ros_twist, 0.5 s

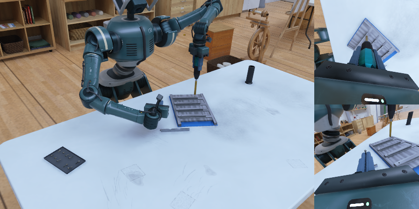R 392 -72 854, -64 76 -13, 77 64 1, 2. L 357 203 968, 1 1 -100, 99 -11 1, 34. Base. Camera 1356 -873 1575, -67 54 -50, 62 79 3

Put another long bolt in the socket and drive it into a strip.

right_twist: {linear: {x: 0.000, y: 0.000, z: 0.000}, angular: {x: 0.00, y: 0.00, z: 0.00}}
right_gripper: {position: 0.000}
left_twist: {linear: {x: 0.013, y: -0.126, z: 0.078}, angular: {x: 0.00, y: 0.00, z: 0.00}}
left_gripper: {position: 0.000}
cmd_vel: {linear: {x: 0.000, y: 0.000}, angular: {z: 0.000}}
